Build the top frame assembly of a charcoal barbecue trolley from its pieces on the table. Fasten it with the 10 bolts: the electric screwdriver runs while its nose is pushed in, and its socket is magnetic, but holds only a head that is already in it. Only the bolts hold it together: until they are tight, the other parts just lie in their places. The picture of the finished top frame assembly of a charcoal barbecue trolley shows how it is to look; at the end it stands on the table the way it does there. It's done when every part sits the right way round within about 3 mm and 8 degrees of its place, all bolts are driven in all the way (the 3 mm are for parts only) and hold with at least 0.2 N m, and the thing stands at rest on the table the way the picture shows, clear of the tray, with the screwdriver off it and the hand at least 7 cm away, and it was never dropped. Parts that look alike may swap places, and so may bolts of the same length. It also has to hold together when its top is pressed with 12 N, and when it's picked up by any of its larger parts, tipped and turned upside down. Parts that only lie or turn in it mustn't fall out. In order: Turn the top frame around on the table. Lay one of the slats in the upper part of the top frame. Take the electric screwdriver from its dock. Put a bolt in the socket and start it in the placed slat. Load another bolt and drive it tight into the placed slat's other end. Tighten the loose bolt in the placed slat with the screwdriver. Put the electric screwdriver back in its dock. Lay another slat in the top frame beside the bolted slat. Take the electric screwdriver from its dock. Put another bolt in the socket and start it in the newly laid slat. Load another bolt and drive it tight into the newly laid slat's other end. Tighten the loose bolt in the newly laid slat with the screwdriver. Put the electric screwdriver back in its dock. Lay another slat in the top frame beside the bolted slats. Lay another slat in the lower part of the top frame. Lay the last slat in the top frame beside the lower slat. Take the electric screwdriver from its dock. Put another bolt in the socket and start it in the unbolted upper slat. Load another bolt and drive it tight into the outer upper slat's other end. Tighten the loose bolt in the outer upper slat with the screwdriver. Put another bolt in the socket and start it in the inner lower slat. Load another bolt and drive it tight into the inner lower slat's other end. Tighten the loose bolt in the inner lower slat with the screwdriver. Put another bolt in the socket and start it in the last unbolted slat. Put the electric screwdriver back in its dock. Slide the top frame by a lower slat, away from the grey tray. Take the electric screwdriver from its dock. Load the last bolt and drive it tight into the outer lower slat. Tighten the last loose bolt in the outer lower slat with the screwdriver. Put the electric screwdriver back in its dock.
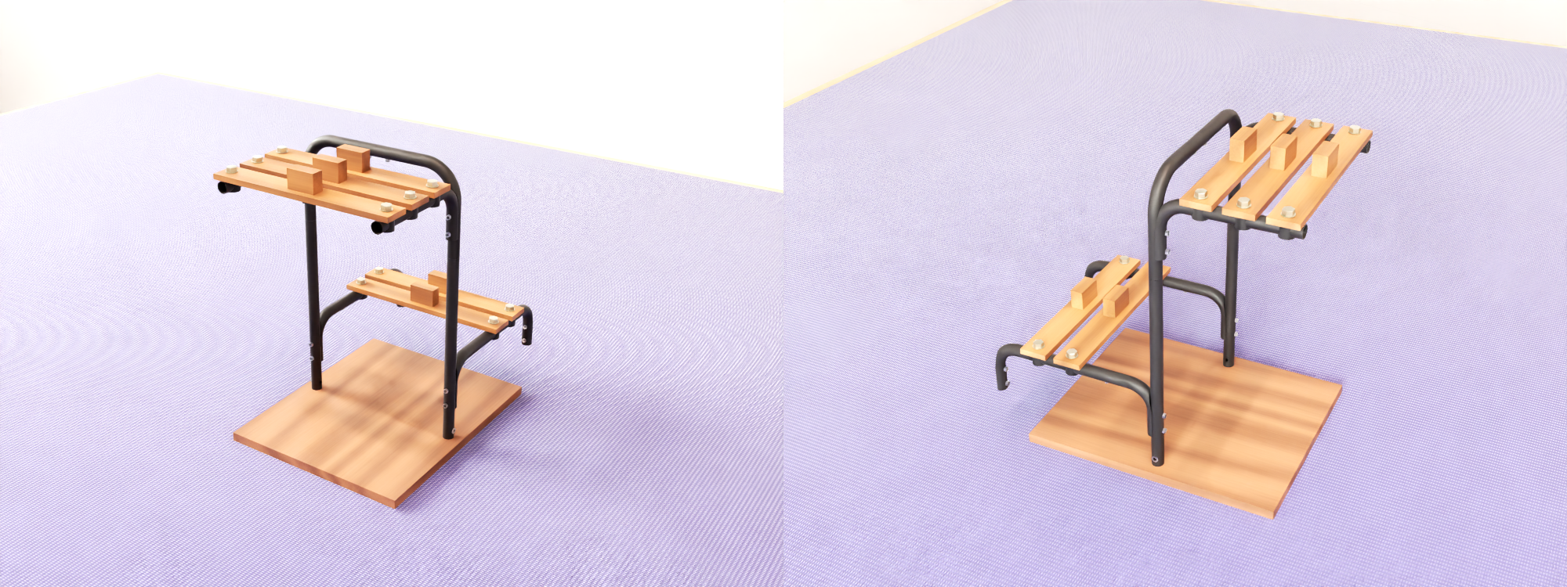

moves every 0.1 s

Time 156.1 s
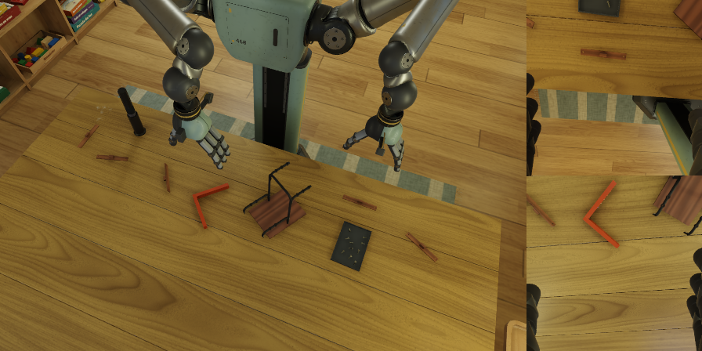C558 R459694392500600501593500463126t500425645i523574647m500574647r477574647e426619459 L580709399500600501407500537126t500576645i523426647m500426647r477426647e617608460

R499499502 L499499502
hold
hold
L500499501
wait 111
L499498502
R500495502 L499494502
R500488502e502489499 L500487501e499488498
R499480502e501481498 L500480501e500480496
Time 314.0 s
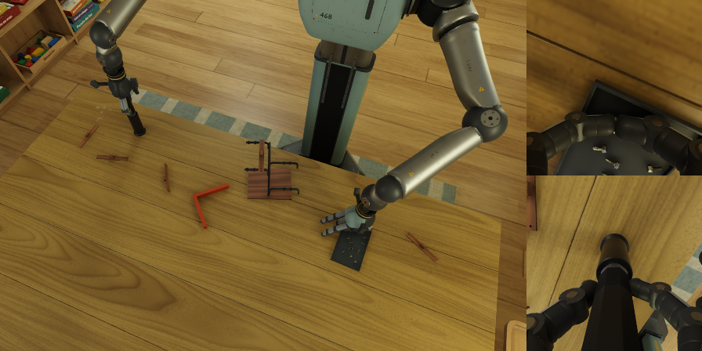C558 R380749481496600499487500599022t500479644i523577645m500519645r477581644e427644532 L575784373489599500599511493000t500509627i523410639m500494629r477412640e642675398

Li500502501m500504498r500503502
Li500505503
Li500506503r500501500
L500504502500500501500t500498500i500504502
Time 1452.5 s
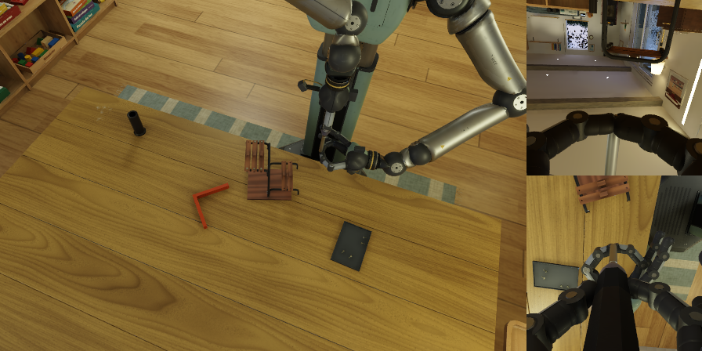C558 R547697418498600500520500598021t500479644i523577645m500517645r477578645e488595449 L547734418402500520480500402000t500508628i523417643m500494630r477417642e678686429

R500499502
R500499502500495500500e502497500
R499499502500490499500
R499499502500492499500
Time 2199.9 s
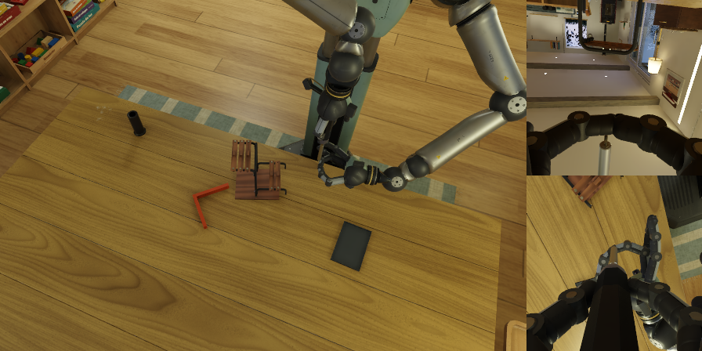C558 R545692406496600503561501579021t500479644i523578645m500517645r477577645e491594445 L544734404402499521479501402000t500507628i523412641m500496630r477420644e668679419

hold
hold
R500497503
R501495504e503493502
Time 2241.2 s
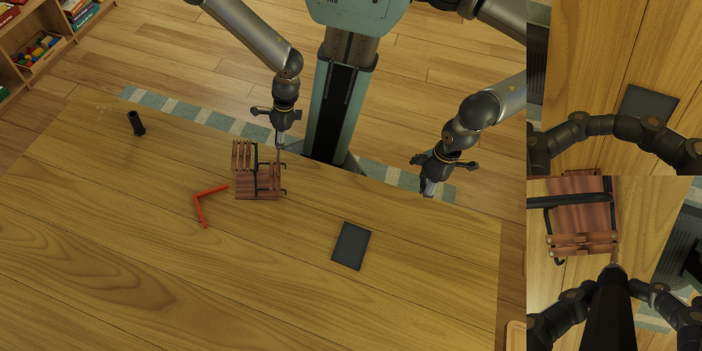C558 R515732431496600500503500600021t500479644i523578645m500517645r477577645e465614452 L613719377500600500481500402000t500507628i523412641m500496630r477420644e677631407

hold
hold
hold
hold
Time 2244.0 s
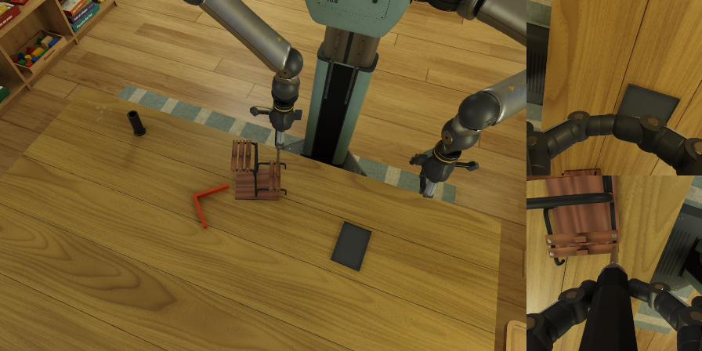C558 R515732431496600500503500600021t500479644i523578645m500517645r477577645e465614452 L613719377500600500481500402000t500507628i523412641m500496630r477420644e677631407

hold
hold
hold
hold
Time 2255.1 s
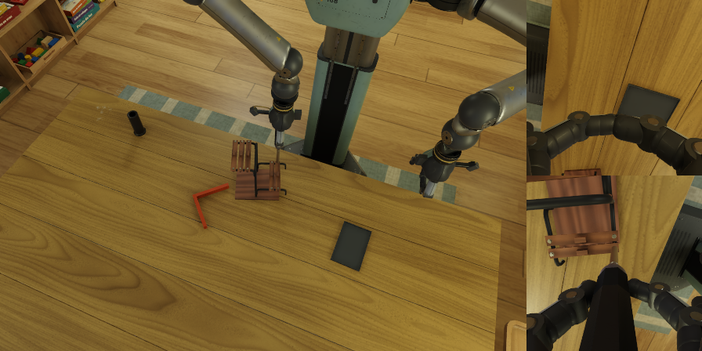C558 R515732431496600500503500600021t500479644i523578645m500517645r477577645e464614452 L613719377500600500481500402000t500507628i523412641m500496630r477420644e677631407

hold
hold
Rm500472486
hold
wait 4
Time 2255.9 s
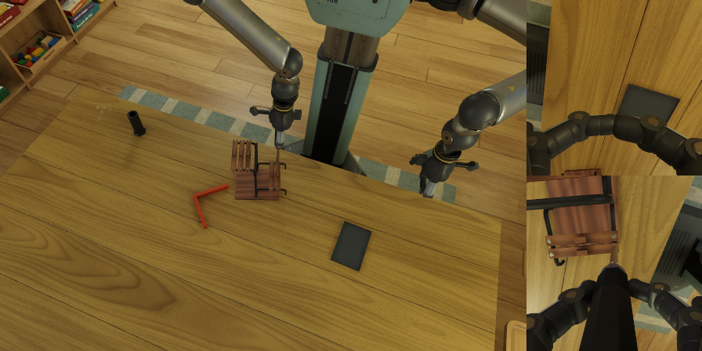C558 R515732431496600500503500600021t500479644i523578645m500517645r477577645e464614452 L613719377500600500481500402000t500507628i523412641m500496630r477420644e677631407

hold
hold
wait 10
R500499501
R500497502
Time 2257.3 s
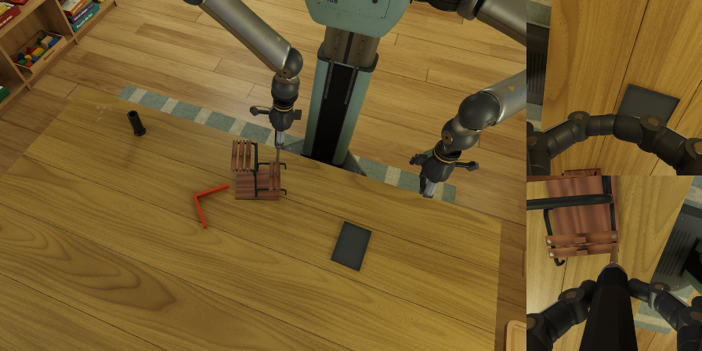C558 R515732431496600500503500600021t500479644i523578645m500517645r477577645e464614452 L613719377500600500481500402000t500507628i523412641m500496630r477420644e677631407

hold
R501498501
R500500501
R500501502
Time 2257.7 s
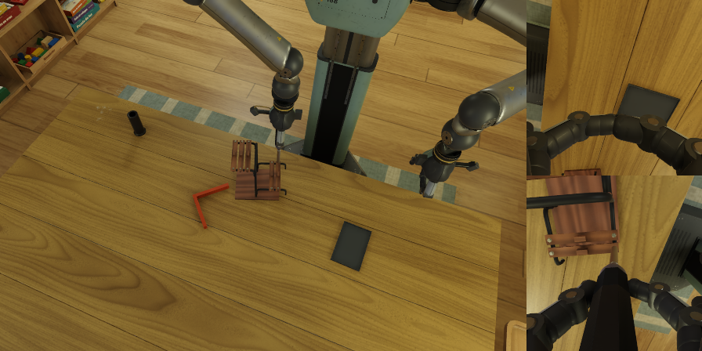C558 R515732431496600500503501600021t500479644i523578645m500517645r477577645e464614452 L613719377500600500481500402000t500507628i523412641m500496630r477420644e677631407

hold
hold
R499500501
hold
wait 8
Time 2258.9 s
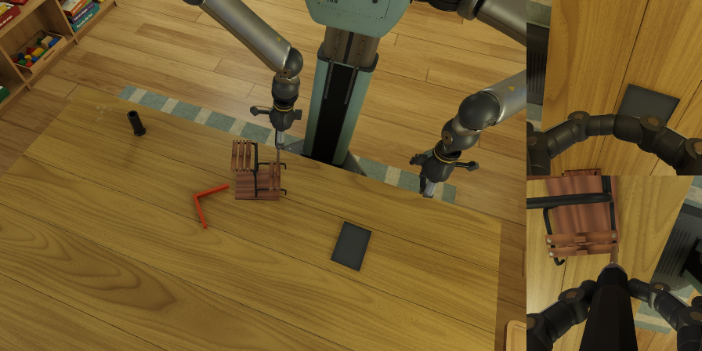C558 R515732431496600500503501600021t500479644i523578645m500517645r477577645e464614452 L613719377500600500481500402000t500507628i523412641m500496630r477420644e677631407

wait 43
R500498501
R500497501
R499497501
R499497502
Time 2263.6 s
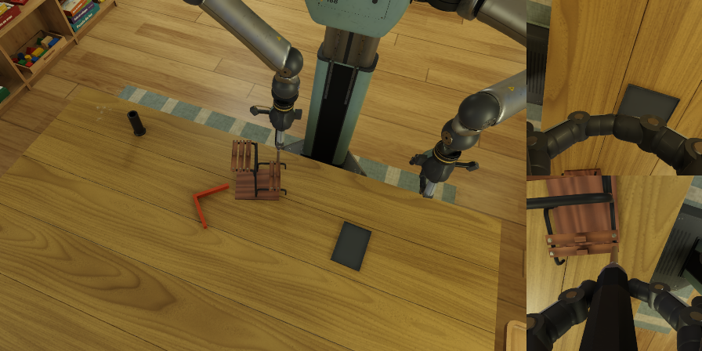C558 R515732431496600500503500600021t500479644i523578645m500517645r477577645e464614452 L613719377500600500481500402000t500507628i523412641m500496630r477420644e677631407

R500499502
R500501502
hold
R500500501
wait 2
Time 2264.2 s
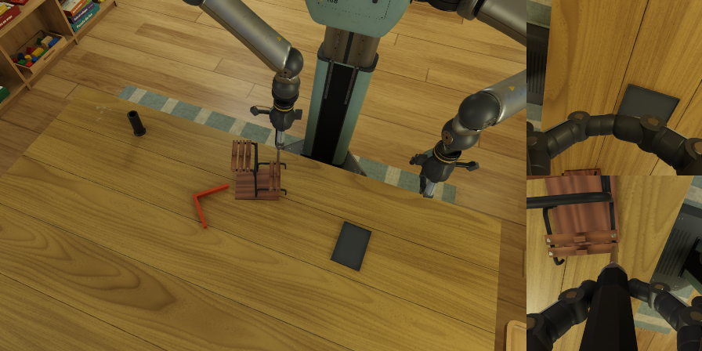C558 R515732431495600500503501600021t500479644i523578645m500517645r477577645e464614452 L613719377500600500481500402000t500507628i523412641m500496630r477420644e677631407

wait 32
R499499501
R499498501
R499496501
hold
R500498501
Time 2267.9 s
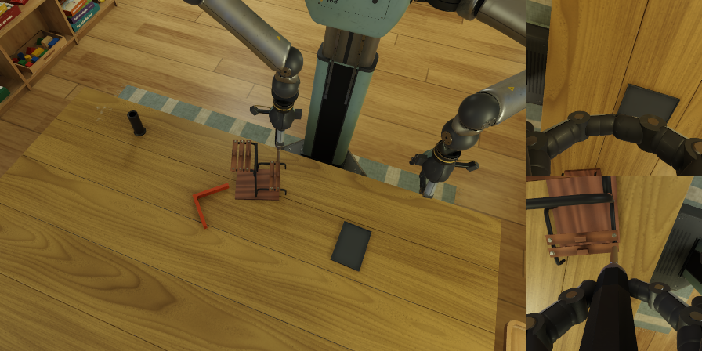C558 R515732431496600500503501600021t500479644i523578645m500517645r477577645e464614452 L613719377500600500481500402000t500507628i523412641m500496630r477420644e677631407

R500501502
hold
R499500501
hold
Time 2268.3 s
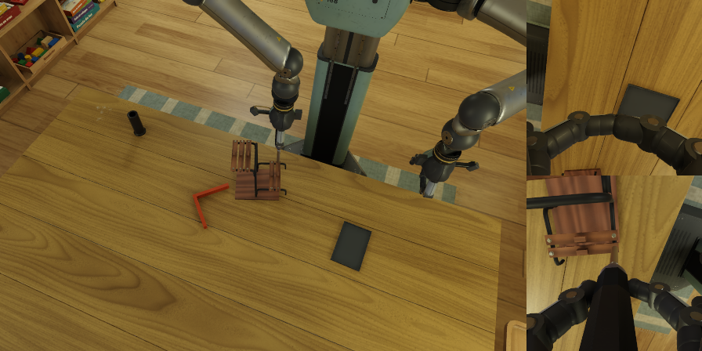C558 R515732431496600500503500600021t500479644i523578645m500517645r477577645e464614452 L613719377500600500481500402000t500507628i523412641m500496630r477420644e677631407

hold
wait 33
R500498501
R500497501
hold
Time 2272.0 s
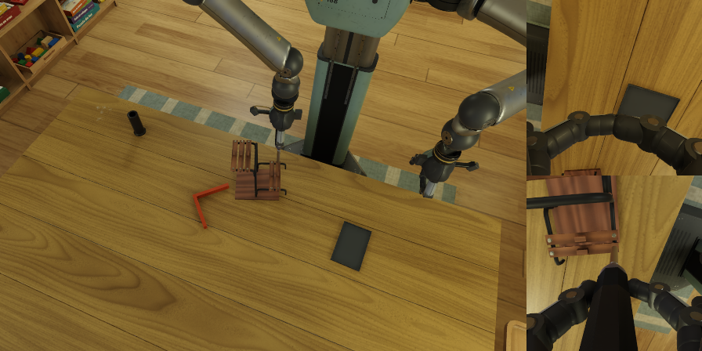C558 R515732431496600500503500600021t500479644i523578645m500517645r477577645e464614452 L613719377500600500481500402000t500507628i523412641m500496630r477420644e677631407

R499498502
R498500502
R499502501
hold
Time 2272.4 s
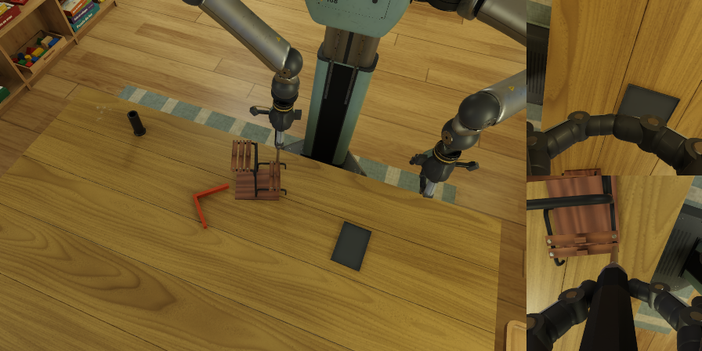C558 R515732431496600500503501600021t500479644i523578645m500517645r477577645e464615452 L613719377500600500481500402000t500507628i523412641m500496630r477420644e677631407

hold
hold
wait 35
R499499502
R499497502
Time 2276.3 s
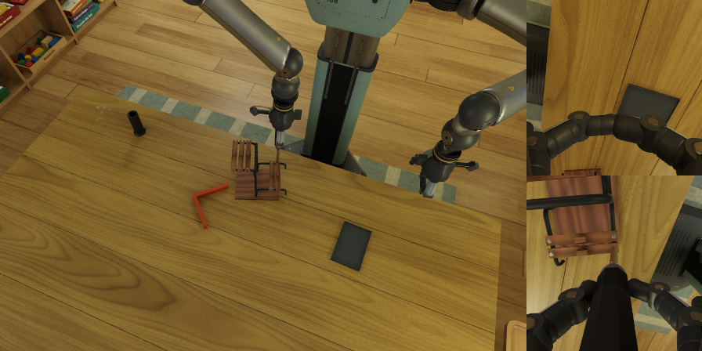C558 R515732431495600500503500600021t500479644i523578645m500517645r477577645e464614452 L613719377500600500481500402000t500507628i523412641m500496630r477420644e677631407

R500496502
hold
R500499501
R500502501
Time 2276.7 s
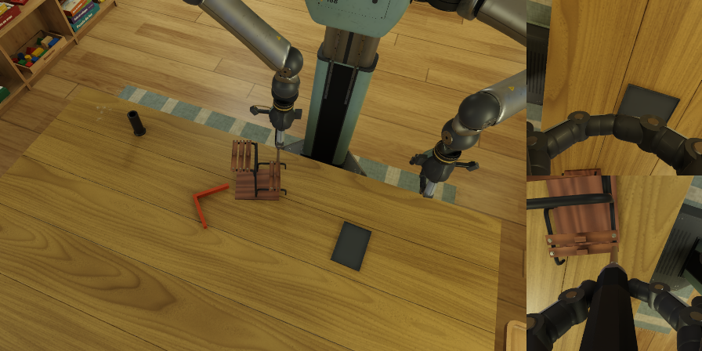C558 R515732431496600500503501600021t500479644i523578645m500517645r477577645e464614452 L613719377500600500481500402000t500507628i523412641m500496630r477420644e677631407

hold
hold
R499500502
hold
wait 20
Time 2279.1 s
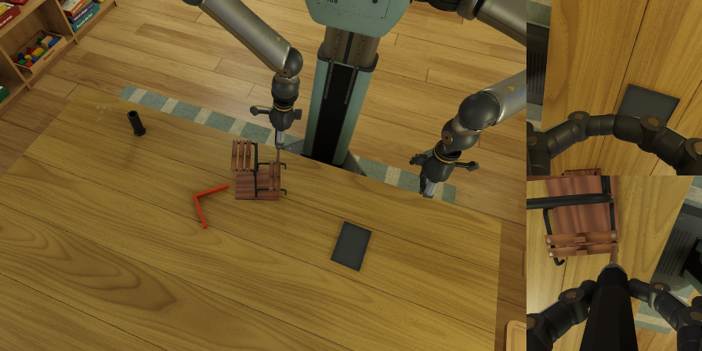C558 R515732431496600499503501600021t500479644i523578645m500517645r477577645e464615452 L613719377500600500481500402000t500507628i523412641m500496630r477420644e677631407

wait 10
R500499501
R500498501
R500494501e503494499
R500490502
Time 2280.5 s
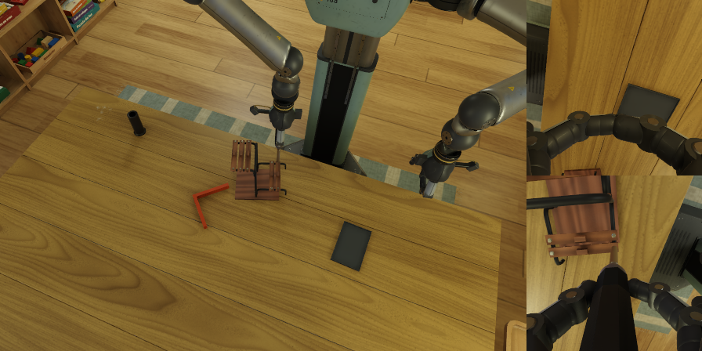C558 R515731431495600500503501600021t500479644i523578645m500517645r477577645e464614452 L613719377500600500481500402000t500507628i523412641m500496630r477420644e677630407

R501487502
R501487503
R500490502
R499494502
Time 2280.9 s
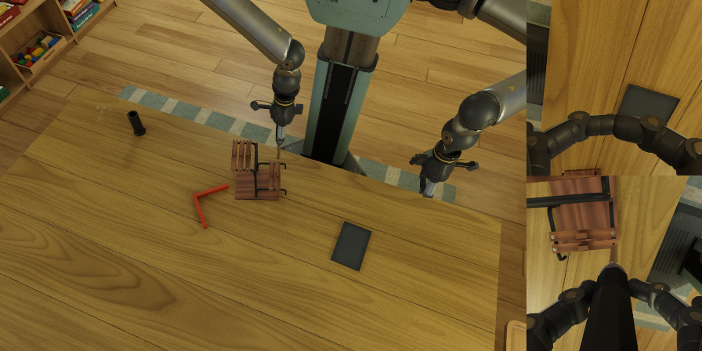C558 R516727432496600500503501600021t500479644i523578645m500517645r477577645e464610453 L613719377500600500481500402000t500507628i523412641m500496630r477420644e677630407

R500498501
R500500501
hold
R500500501
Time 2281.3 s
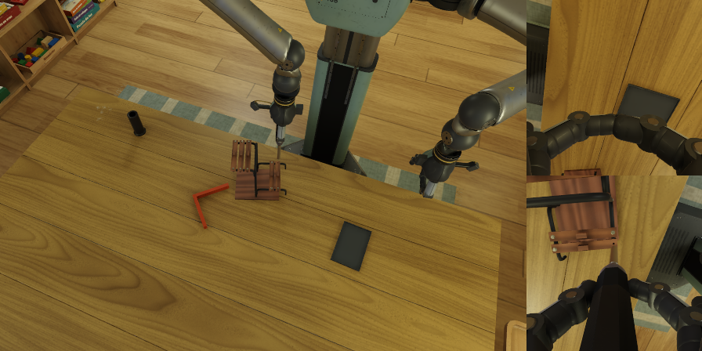C558 R516727432496600500503501600021t500479644i523578645m500517645r477577645e464610453 L613719377500600500481500402000t500507628i523412641m500496630r477420644e677630407

hold
hold
hold
hold
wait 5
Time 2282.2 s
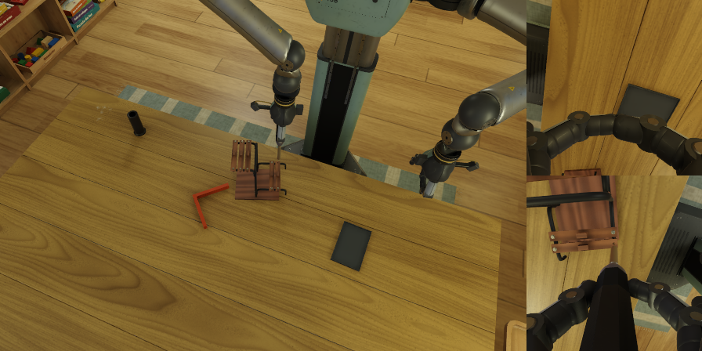C558 R516727432496600500503501600021t500479644i523578645m500517645r477577645e464611453 L613719377500600500481500402000t500507628i523412641m500496630r477420644e677630407

hold
hold
hold
hold
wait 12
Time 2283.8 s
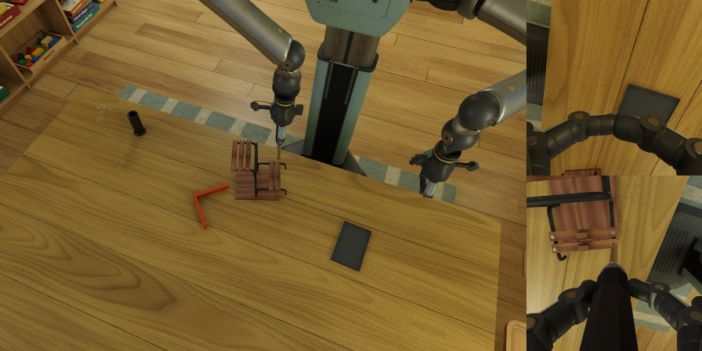C558 R516727432496600500503501600021t500479644i523578645m500517645r477577645e464611453 L613719377500600500481500402000t500507628i523412641m500496630r477420644e677630407

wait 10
Rt500521491
hold
hold
hold
hold
hold
hold
hold
hold
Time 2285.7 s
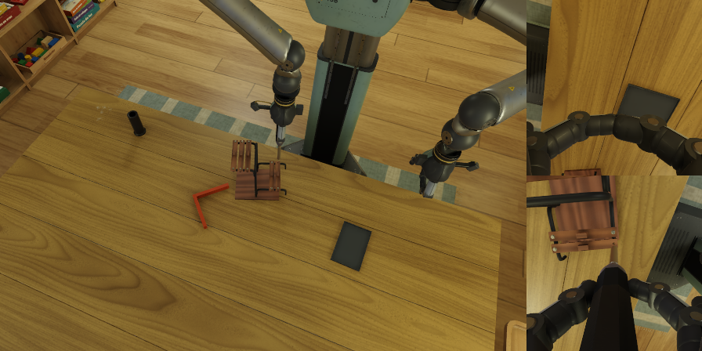C558 R516727432496600500503501600021t500479644i523578645m500517645r477577645e464611453 L613719377500600500481500402000t500507628i523412641m500496630r477420644e677630407

hold
hold
hold
hold
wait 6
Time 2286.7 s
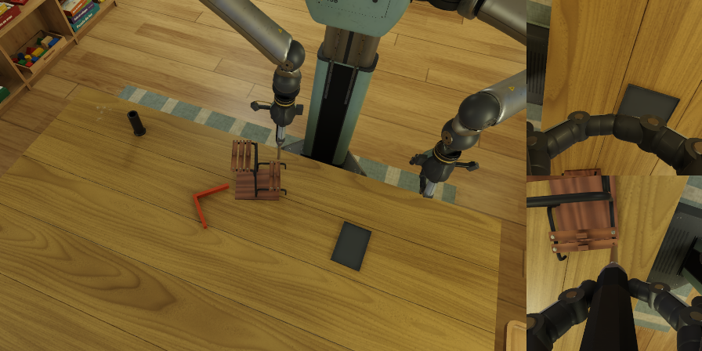C558 R516727432496600500503501600021t500479644i523578645m500517645r477577645e464611453 L613719377500600500481500402000t500507628i523412641m500496630r477420644e677630407

hold
hold
hold
hold
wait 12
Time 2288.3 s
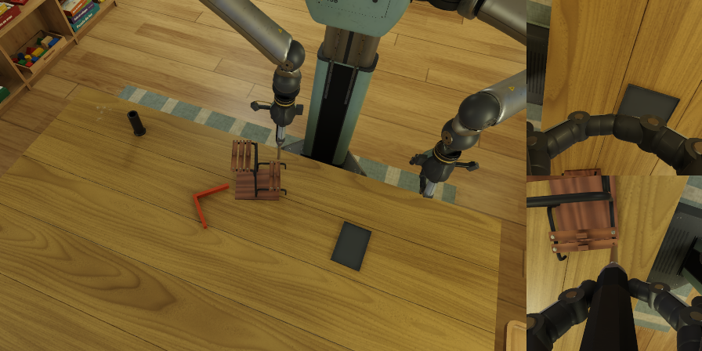C558 R516727432496600500503501600021t500479644i523578645m500517645r477577645e464611453 L613719377500600500481500402000t500507628i523412641m500496630r477420644e677630407

hold
hold
hold
hold
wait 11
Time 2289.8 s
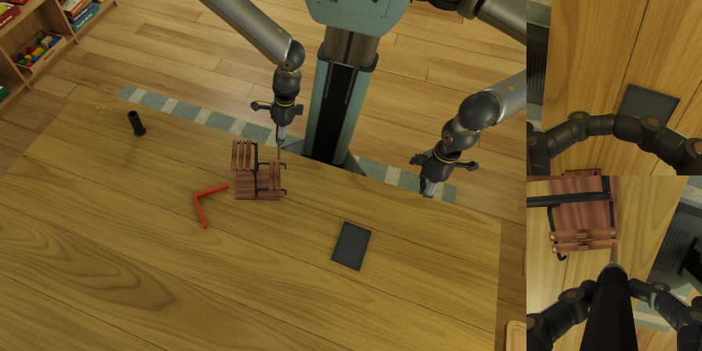C558 R516727432496600500503501600021t500479644i523578645m500517645r477577645e464611453 L613719377500600500481500402000t500507628i523412641m500496630r477420644e677630407

hold
hold
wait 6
R499500502
R498501501
